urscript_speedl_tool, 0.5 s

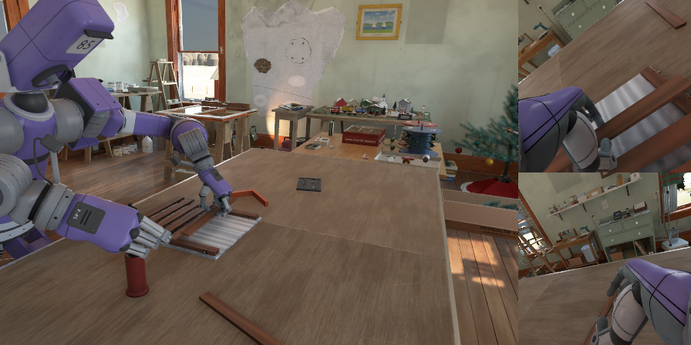R -164 268 525, 39 62 68, 86 1 -51, 23, tips 16 20 107, 17 73 108, 7 44 74, -10 40 66. L -126 433 978, -13 99 6, -90 -15 41, 11, tips 17 -28 107, 17 -64 108, 6 -45 63, -10 -43 55. Base. Camera 1237, 1 29 96, 100 -2 0

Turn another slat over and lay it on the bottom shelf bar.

speedl(in_tool([0.000, 0.000, 0.000, 0.00, 0.00, 0.00]), a=5) # right
rq_move(194) # right
set_thumb([0.000, 0.000, 0.000]) # right
set_index([0.000, 0.000, 0.000]) # right
set_middle([0.000, 0.000, 0.000]) # right
set_ring([0.000, 0.000, 0.000]) # right
speedl(in_tool([0.000, -0.002, 0.026, 0.03, 0.02, 0.02]), a=5) # left
rq_move(255) # left
set_thumb([0.000, -0.003, -0.001]) # left
set_index([0.000, 0.000, 0.000]) # left
set_middle([0.000, 0.000, 0.000]) # left
set_ring([0.000, 0.000, 0.000]) # left
set_base([0.000, 0.000, 0.000])
